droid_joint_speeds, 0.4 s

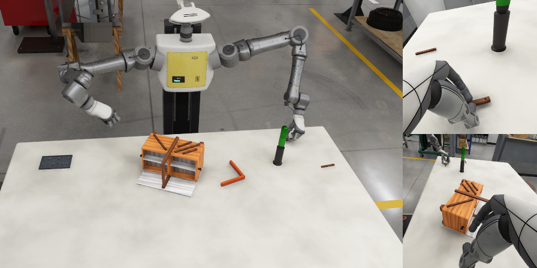R joints 52 80 -26 95 128 -98 -22, 524 -398 294, -41 7 -91, 38 92 -10, 12, tips 16 31 122, 18 71 124, 7 47 80, -11 43 71. L joints 63 111 -115 121 115 2 7, 377 545 10, -2 -42 -91, -98 -19 10, 0, tips 18 -42 122, 19 -62 123, 7 -48 68, -11 -47 60. Torso joints 651. Base. Camera 2007 -248 1333, -78 15 -60, 15 99 5

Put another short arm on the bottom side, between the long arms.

[0.00, 0.00, 0.00, 0.00, 0.00, 0.00, 0.00, 0.89, 0.000, 0.000, 0.000, 0.000, 0.000, 0.000, 0.000, 0.000, 0.000, 0.000, 0.000, 0.000, 0.47, 0.22, 0.18, 0.12, 0.31, -0.80, -0.48, 1.00, 0.000, 0.000, 0.000, 0.002, 0.004, -0.001, 0.000, 0.000, 0.000, 0.000, 0.000, 0.000, 0.000, 0.000, 0.000, 0.000]
